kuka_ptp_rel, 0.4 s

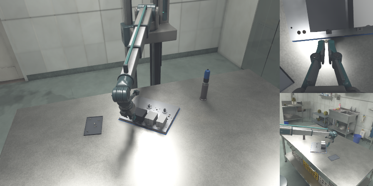R joints 24 81 233 232 6 -104 -157, 816 -312 69, -31 24 -92, 71 70 -6, 6. Torso joints 690. Base. Camera 1682 -464 831, -80 19 -57, 25 97 -4

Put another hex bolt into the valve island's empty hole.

PTP_REL {A1 -0.11, A2 -1.34, A3 -2.1, A4 -2.0, A5 0.80, A6 0.63, A7 -1.99}
GRIP(3.9)
